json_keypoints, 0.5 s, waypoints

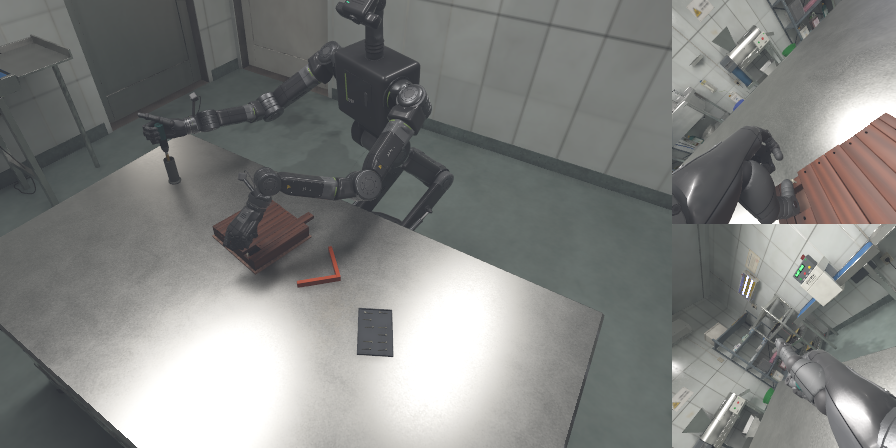R 776 -283 232, 86 50 1, 50 -86 0, 0, tips 65 96 80, 22 49 75, 5 47 75, -12 46 75, -29 52 78. L 701 222 80, 0 1 -100, -99 -15 -1, 17, tips 17 -24 106, 17 -69 108, 6 -44 74, -10 -40 66, -21 -39 59. Base. Camera 1043 1159 1059, -43 -59 -68, -81 59 1
{"right": {"points": [672.7, -342.9, 230.5, 771.5, -273.9, 232.0, 781.5, -291.2, 231.9], "thumb": [64.9, 95.5, 79.6], "index": [22.0, 48.7, 74.8], "middle": [5.1, 47.2, 74.8], "ring": [-11.8, 46.4, 74.7], "little": [-29.3, 51.7, 78.3]}, "left": {"points": [700.8, 221.0, 199.8, 683.1, 219.3, 79.7, 719.6, 224.8, 79.9], "thumb": [17.0, -24.4, 106.2], "index": [17.5, -68.9, 107.8], "middle": [6.4, -43.8, 73.9], "ring": [-9.9, -40.1, 65.7], "little": [-21.1, -39.1, 59.5]}, "base": [0.0, 0.0, 0.000]}

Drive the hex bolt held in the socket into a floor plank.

{"right": {"points": [673.0, -342.5, 296.9, 771.6, -273.5, 297.6, 781.7, -290.8, 297.6], "thumb": [64.6, 95.7, 79.5], "index": [22.1, 49.1, 72.8], "middle": [5.1, 47.7, 72.3], "ring": [-11.9, 46.3, 72.4], "little": [-29.3, 50.1, 76.6]}, "left": {"points": [700.7, 221.2, 199.9, 682.9, 219.4, 79.8, 719.6, 224.9, 80.0], "thumb": [17.2, -24.1, 106.6], "index": [17.5, -69.1, 107.8], "middle": [6.5, -43.8, 74.0], "ring": [-9.9, -40.2, 65.7], "little": [-21.1, -39.4, 59.9]}}
